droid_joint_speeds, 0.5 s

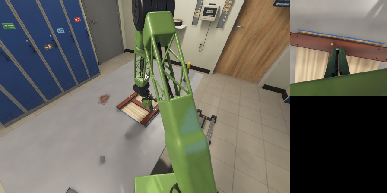R joints -14 40 127 -37 30 159, 637 73 36, -12 -34 -93, -94 34 0, 6. Torso joints 580. Base. Head -5 42. Camera 23 187 748, 74 -7 -67, -9 -100 0

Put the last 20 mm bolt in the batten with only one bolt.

[0.00, 0.01, 0.00, -0.01, -0.01, 0.01, 1.00, 0.000, 0.000, 0.000, 0.000, 0.00, 0.00]
